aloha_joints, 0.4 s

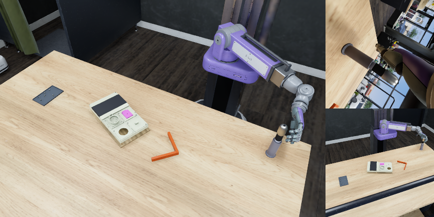R joints -59 87 47 -70 -62 -2, 531 407 138, 70 -65 -31, 64 76 -14, 0, tips 64 95 80, 23 89 110, 5 93 116, -14 87 111, -32 77 96. Torso joints 520. Base. Camera 1427 284 1021, -63 -33 -71, -47 88 1
[-1.022, 1.514, 0.047, -1.222, -1.086, -0.034, 0.00, 0.064, 0.095, 0.080, 0.023, 0.089, 0.110, 0.005, 0.093, 0.116, -0.014, 0.087, 0.111, -0.032, 0.077, 0.096, 0.520, 0.000, 0.000, 0.000]

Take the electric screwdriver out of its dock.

[-0.950, 1.512, 0.043, -1.215, -1.018, -0.061, 0.00, 0.064, 0.095, 0.081, 0.023, 0.089, 0.110, 0.004, 0.093, 0.116, -0.014, 0.087, 0.111, -0.032, 0.077, 0.096, 0.520, 0.000, 0.000, 0.000]
